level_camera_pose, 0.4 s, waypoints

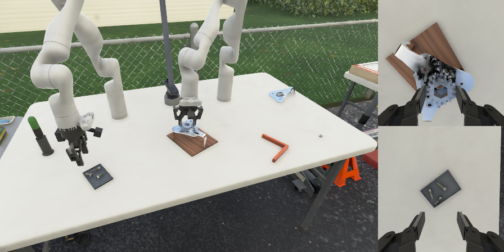R -401 557 605, 0 100 0, 13 0 -99, 61. L -11 579 854, -6 100 6, -99 -6 -12, 55. Camera 679, 0 58 82, 100 0 0
R400639401500600500513500401061 L497645464494600506401494488055

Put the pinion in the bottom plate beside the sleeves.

R400639401500600500514500401061 L498646463494600507401495488040
